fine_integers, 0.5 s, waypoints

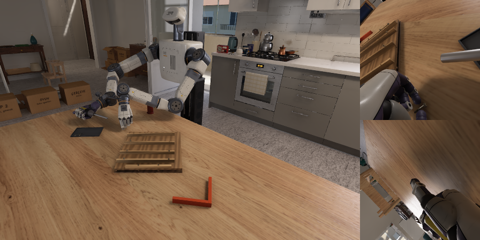R 771 -100 102, 91 12 40, 42 -16 -89, 0, tips 68 94 80, 21 43 84, 5 41 81, -11 39 78, -29 45 75. L 595 114 -3, 0 0 -100, -51 -86 0, 3, tips 18 -34 107, 18 -61 107, 6 -43 74, -10 -40 66, -21 -39 60. Base. Camera 1121 1095 564, -64 -64 -43, -71 70 1
77138,-9983,10165,-10541,7344,-14514,0,6759,9369,7969,2142,4331,8359,466,4064,8069,-1094,3928,7832,-2868,4513,7549,59520,11371,-336,30282,-8332,37,264,1754,-3408,10658,1806,-6052,10748,623,-4292,7403,-1007,-3973,6574,-2096,-3874,5963,0,0,0

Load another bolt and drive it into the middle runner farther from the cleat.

77162,-9997,10157,-10555,7520,-14433,0,6524,9470,8084,2149,4223,8002,478,4126,7542,-1097,3965,7281,-2876,4519,7396,59446,11398,-633,30282,-8334,42,252,1757,-3414,10657,1795,-5946,10734,613,-4306,7428,-1010,-3980,6569,-2069,-3866,5968,-1,-1,0
